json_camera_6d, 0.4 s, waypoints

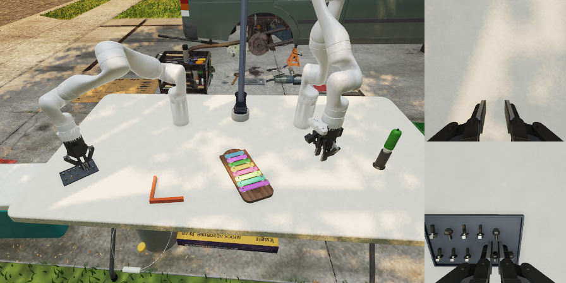R -569 104 1119, 11 84 54, 80 -40 46, 8. L 438 47 1005, 3 78 62, -33 -58 74, 30. Camera 790, -3 -78 -62
{"right": {"position": [-0.569, 0.104, 1.119], "rotation": [-0.595, -0.375, 0.711, 0.796, -0.398, 0.456], "gripper": 0.008}, "left": {"position": [0.438, 0.047, 1.005], "rotation": [-0.945, 0.225, -0.237, -0.325, -0.583, 0.744], "gripper": 0.030}}

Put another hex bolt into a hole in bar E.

{"right": {"position": [-0.545, 0.080, 1.097], "rotation": [-0.719, -0.308, 0.623, 0.684, -0.470, 0.558], "gripper": 0.006}, "left": {"position": [0.438, 0.047, 1.005], "rotation": [-0.945, 0.225, -0.237, -0.325, -0.583, 0.744], "gripper": 0.030}}
